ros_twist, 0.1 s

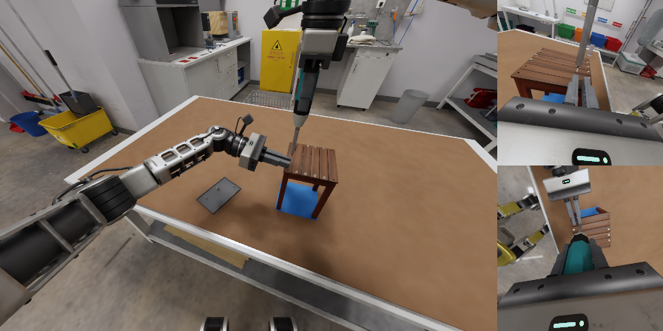R 471 -118 382, -1 -1 -100, 96 -27 -1, 34. L 464 -104 211, -29 -94 -17, -96 30 0, 8. Base. Head 0 44. Camera 122 0 528, 72 0 -70, 0 -100 0

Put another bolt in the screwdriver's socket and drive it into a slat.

right_twist: {linear: {x: 0.127, y: -0.085, z: -0.002}, angular: {x: 0.00, y: 0.00, z: 0.00}}
right_gripper: {position: 0.001}
left_twist: {linear: {x: 0.000, y: 0.000, z: 0.000}, angular: {x: 0.00, y: 0.00, z: 0.00}}
left_gripper: {position: 0.009}
cmd_vel: {linear: {x: 0.000, y: 0.000}, angular: {z: 0.00}}
head: {pan: 0.00, tilt: 0.00}
